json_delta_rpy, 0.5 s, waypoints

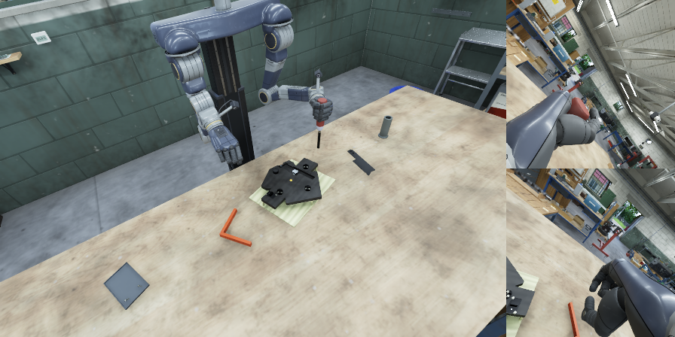R 438 -229 275, 27 0 -96, 96 0 27, 1, tips 17 35 106, 18 59 107, 7 44 74, -10 40 66, -21 39 60. L 442 93 354, 25 -95 16, -96 -27 -9, 0, tips 36 -63 103, 20 -35 71, 6 -34 70, -9 -31 65, -22 -30 62. Base. Camera 1036 -439 829, -67 30 -68, 51 85 -12

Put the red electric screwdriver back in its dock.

{"right": {"position": {"x": -0.1, "y": 0.4, "z": 0.1}, "grip": 0.02, "thumb": {"thumb_x": 0.0, "thumb_y": 0.1, "thumb_z": 0.0}, "index": {"index_x": -0.2, "index_y": -0.1, "index_z": -0.1}, "middle": {"middle_x": 0.0, "middle_y": 0.3, "middle_z": 0.2}, "ring": {"ring_x": 0.0, "ring_y": -0.1, "ring_z": 0.0}, "little": {"little_x": 0.2, "little_y": 0.0, "little_z": 0.0}}, "left": {"position": {"x": -0.1, "y": 0.3, "z": 0.3}, "rotation": {"roll": 0.3, "pitch": 0.1, "yaw": 0.0}, "grip": 0.01, "thumb": {"thumb_x": -1.7, "thumb_y": -2.6, "thumb_z": -1.3}, "index": {"index_x": 1.6, "index_y": -9.1, "index_z": -15.1}, "middle": {"middle_x": -0.5, "middle_y": -13.0, "middle_z": -10.9}, "ring": {"ring_x": -1.2, "ring_y": -13.1, "ring_z": -10.8}, "little": {"little_x": 0.0, "little_y": -9.0, "little_z": -15.0}}, "base": {"forward": -10.1, "left": 154.2, "turn_left": 0.1}}
